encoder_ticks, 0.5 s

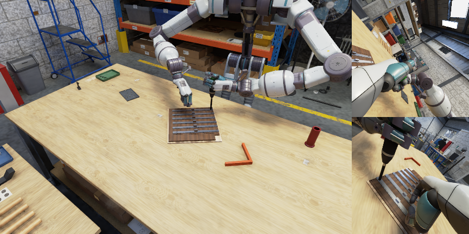R joints 37 58 -46 118 55 -50 -4, 541 -199 60, 1 0 -100, 65 76 1, 1, tips 24 43 133, 27 74 135, 9 54 92. L joints 73 44 -109 118 -100 -32 -118, 429 -123 221, -29 -95 11, -96 29 -1, 0, tips 85 -116 98, 31 -60 99, 7 -54 93. Torso joints 524. Base. Camera 1591 313 844, -70 -39 -60, -47 88 -3
2469,2707,1527,3387,2679,1482,2007,1,24,43,133,27,74,135,9,54,92,2877,2547,806,3391,910,1682,701,0,85,-116,98,31,-60,99,7,-54,93,524,0,0,2048

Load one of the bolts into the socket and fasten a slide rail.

2470,2707,1527,3387,2679,1482,2007,1,24,43,133,27,74,135,9,54,92,2874,2546,807,3389,912,1685,696,0,83,-117,98,32,-59,96,7,-55,90,524,0,0,2048
